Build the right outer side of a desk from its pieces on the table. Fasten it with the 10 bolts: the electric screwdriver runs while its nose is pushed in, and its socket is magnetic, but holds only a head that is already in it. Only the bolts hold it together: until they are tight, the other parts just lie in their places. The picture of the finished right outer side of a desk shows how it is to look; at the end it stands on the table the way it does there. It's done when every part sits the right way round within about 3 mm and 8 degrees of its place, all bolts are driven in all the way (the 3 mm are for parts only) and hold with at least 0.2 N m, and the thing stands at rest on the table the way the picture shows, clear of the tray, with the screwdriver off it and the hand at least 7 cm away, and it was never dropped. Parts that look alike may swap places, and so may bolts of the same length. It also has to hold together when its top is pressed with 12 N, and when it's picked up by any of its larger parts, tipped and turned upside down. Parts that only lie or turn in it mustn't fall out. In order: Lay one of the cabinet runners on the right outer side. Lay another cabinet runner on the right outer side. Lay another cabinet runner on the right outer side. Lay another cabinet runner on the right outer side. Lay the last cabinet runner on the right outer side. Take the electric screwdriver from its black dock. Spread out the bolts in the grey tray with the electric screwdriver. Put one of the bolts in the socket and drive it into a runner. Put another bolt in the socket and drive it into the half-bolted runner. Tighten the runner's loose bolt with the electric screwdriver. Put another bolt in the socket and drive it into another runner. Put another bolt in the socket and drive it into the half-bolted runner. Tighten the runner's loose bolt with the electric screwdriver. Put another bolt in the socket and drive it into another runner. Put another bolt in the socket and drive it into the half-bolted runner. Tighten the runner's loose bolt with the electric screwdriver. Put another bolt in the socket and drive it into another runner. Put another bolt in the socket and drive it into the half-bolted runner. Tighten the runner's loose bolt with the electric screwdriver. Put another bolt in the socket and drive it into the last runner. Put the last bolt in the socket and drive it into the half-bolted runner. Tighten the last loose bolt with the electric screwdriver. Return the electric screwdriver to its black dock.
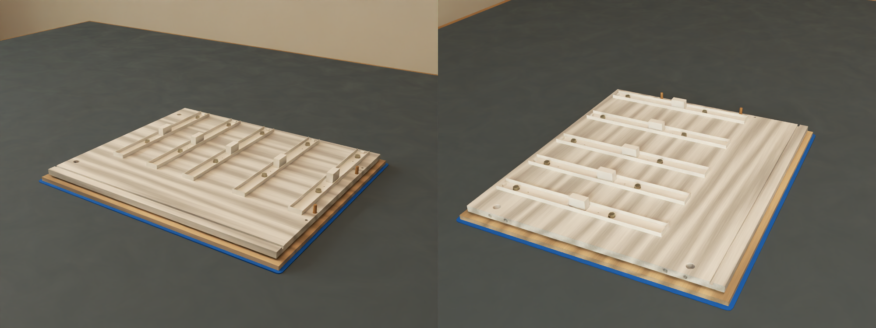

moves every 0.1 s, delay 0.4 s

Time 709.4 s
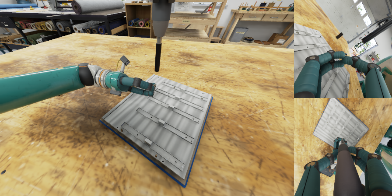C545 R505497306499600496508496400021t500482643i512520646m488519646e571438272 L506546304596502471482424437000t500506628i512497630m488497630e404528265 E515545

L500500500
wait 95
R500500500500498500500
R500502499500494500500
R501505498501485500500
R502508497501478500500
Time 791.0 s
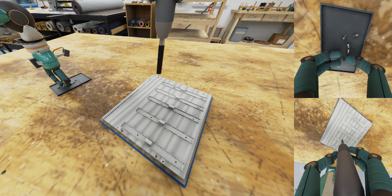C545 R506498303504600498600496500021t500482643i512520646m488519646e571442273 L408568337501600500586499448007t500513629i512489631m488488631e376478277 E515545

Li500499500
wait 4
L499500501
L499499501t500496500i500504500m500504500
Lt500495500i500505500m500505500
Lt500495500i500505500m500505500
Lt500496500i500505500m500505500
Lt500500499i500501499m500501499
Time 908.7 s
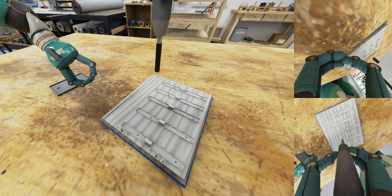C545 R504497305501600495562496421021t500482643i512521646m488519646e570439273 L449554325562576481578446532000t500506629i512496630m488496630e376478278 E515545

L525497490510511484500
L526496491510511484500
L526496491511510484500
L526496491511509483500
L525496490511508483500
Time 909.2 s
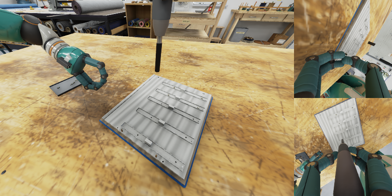C545 R504497305501600496562496421021t500482643i512521646m488519646e570439273 L464552319576560477563422505000t500506629i512496630m488496630e378488277 E515545

L525497491512507484500e510521497
L527497492513506484500
L528497492513506483500
L528496491513506483500
L527497490513505483500
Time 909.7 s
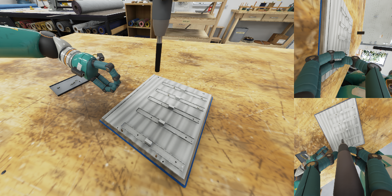C545 R504497305501600496562496421021t500482643i512521646m488519646e570439273 L478550314587541473535409478000t500506629i512496630m488496630e383500275 E515545

L528498490513503483500
L528499490512502484500
L526498490512502484500
L523498491511502487500
L518499493508500491500
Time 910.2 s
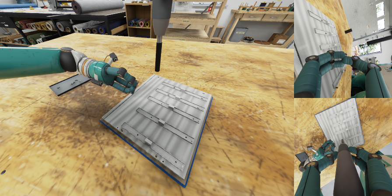C545 R504497305501600496562496421021t500482643i512521646m488519646e570438273 L493547310594519471504412453000t500506629i512496630m488496630e391513273 E515545

L514499495504500495500i500502499
L510499497
L507499498
L504500499500500500500
L502500499
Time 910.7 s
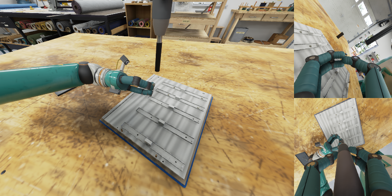C545 R504497305501600496562496421021t500482643i512521646m488519646e570438273 L505546305596503471483423438000t500505629i512496630m488496630e401524269 E515545

hold
hold
hold
hold
hold
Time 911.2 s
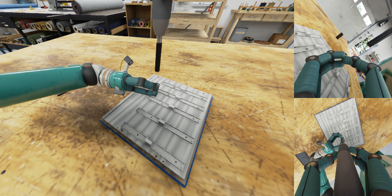C545 R504497305501600496562496421021t500482643i512521646m488519646e570438273 L508546305595502470482424438000t500505629i512496630m488496630e403525268 E515545

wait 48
Rm500485495
hold
hold
hold
hold
hold
hold
hold
hold
hold
hold
hold
hold
hold
hold
hold
hold
hold
hold
hold
hold
hold
hold
hold
hold
hold
hold
hold
hold
hold
hold
hold
Rm500484494
hold
hold
hold
hold
hold
hold
hold
hold
hold
hold
hold
hold
hold
hold
hold
hold
hold
R500501500500498500500
R501503500501494500500
R502509500501487499500
R504513501501480499500
R503515500500480499500
R501513500500486499500
R500511500500493500500
R500508501 L500500500
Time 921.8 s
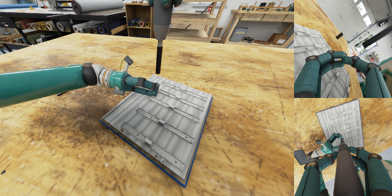C545 R505500305502600497572496430021t500482643i512521646m488519646e570440273 L508546305595502470482424438000t500505629i512496630m488496630e403525269 E515545

R500505501
hold
R500500500
hold
hold
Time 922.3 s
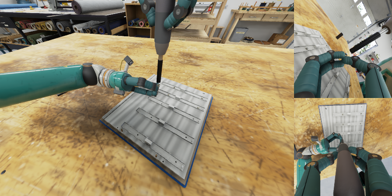C545 R506506305503600498583496444021t500482643i512521646m488519646e571444274 L508546305595502470482424438000t500505629i512496630m488496630e403525268 E515545

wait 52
R501501500
R501502500
R501502500
R500501500
R500501500
hold
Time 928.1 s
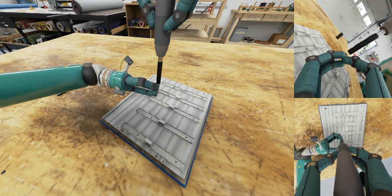C545 R506507305503600497583496444021t500482643i512521646m488519646e571444274 L508546305595502470482424438000t500505629i512496630m488496630e403525268 E515545

R500500500
hold
hold
R499499500
R500500500t500523489
hold
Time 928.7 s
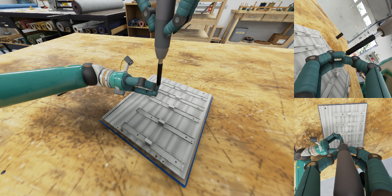C545 R506508305503600497583496444021t500482643i512521646m488519646e571445274 L508546305595502470482424438000t500505629i512496630m488496630e403525268 E515545

hold
R500499501
hold
hold
R499499500
R499499499
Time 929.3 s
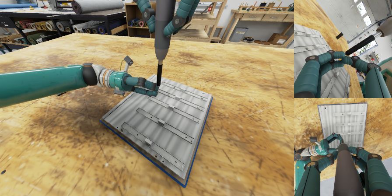C545 R506508305503600497583496444021t500481643i512521646m488519646e571445274 L508546305595502470482424438000t500505629i512496630m488496630e403525268 E515545

R500499499501499500500
R501500499
R501500500500500500500
hold
R500500500i500479492
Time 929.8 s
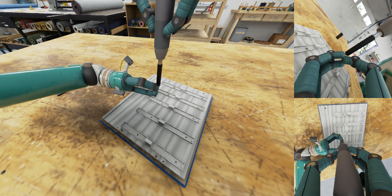C545 R506508305503600497583496444021t500482643i512521646m488519646e571445274 L508546305595502470482424438000t500505629i512496630m488496630e403525269 E515545

hold
hold
R500499500
R499497500
R499495499
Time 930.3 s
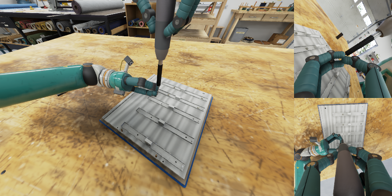C545 R506509305503600498583496444021t500482643i512521646m488519646e571445274 L508546305595502470482424438000t500505629i512496630m488496630e403525268 E515545

R499493499
R500492500 L500500500
R500494500 Lt500498499
Lm500502499
hold
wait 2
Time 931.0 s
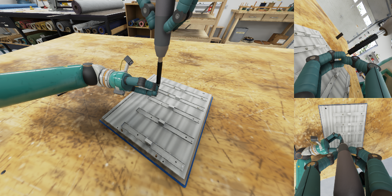C545 R506507305503600498583496444021t500482643i512521646m488519646e571444274 L508546305595502470482424438000t500505628i512497629m488496630e403525269 E515545

hold
hold
hold
hold
hold
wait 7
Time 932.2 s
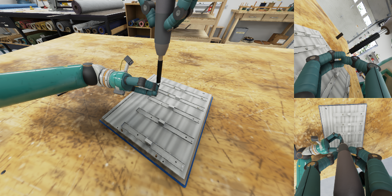C545 R506506305503600498583496444021t500482643i512521646m488519646e571444274 L508546305595502470482424438000t500505628i512497629m488496630e403525269 E515545

hold
hold
hold
hold
hold
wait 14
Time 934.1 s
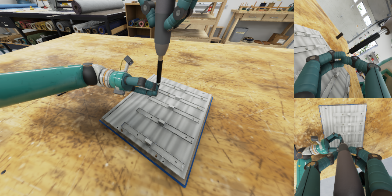C545 R506506305503600498583496444021t500482643i512521646m488519646e571444274 L508546305595502470482424438000t500505628i512497629m488496630e403525269 E515545

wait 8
Ri500478491
hold
hold
hold
hold
hold
hold
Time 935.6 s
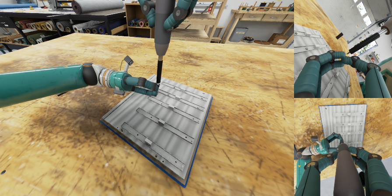C545 R506506305503600498583496444021t500482643i512521646m488519646e571444274 L508546305595502470482424438000t500505628i512497629m488496630e403525269 E515545

hold
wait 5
R500498500
R500496500 L498500500
R501494500 L496500501
R505496498e504494497 L489501504499500503500
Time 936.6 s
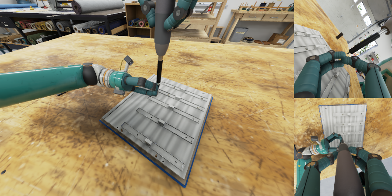C545 R506506305503600498583496444021t500482643i512521646m488519646e571444274 L508546305595502470482424438000t500505628i512497629m488496630e403525269 E515545

R511501495 L481502506497500507500t500499500
R523510490 L471502509494499513500t500498499
R535520485499500500500 L464505511491498520500t500499500e468468511
R542525482 L457504515489496525500t500498499
R544526482499500501500 L454503516488494527500
